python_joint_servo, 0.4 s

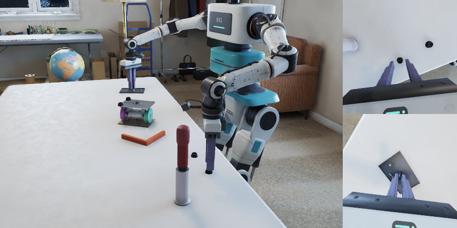R joints 59 71 -75 79 83 -73 74, 441 -510 31, 0 0 -100, 91 41 0, 12. L joints 58 62 -66 61 80 -79 -28, 482 543 38, 0 0 -100, -43 -90 0, 42. Torso joints 371. Base. Camera 981 1400 572, -36 -87 -34, -92 39 0
right.servo_j([1.023, 1.246, -1.316, 1.386, 1.449, -1.280, 1.287])
right.gripper.move(0.012)
left.servo_j([1.012, 1.090, -1.151, 1.071, 1.393, -1.380, -0.495])
left.gripper.move(0.042)
torso.move(0.371)
base.move(0.000, 0.000, 0.000)

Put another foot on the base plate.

left.servo_j([0.978, 1.063, -1.154, 1.035, 1.388, -1.337, -0.507])
